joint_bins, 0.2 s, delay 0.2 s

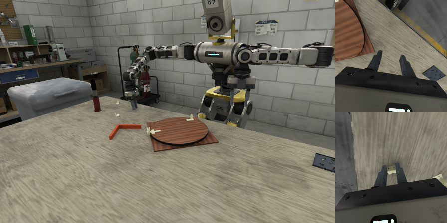R joints 89 69 -113 89 -83 67 77, 419 -402 17, -4 9 -99, 86 51 1, 24. L joints 102 76 -97 132 -84 92 -95, 320 279 171, 0 -1 -100, -49 87 -1, 49. Torso joints 357. Base. Camera 1143 661 481, -65 -67 -37, -71 71 -4

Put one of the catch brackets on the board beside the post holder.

135 132 132 133 128 138 129 33 128 128 128 128 128 128 128 113 128 128 128 128
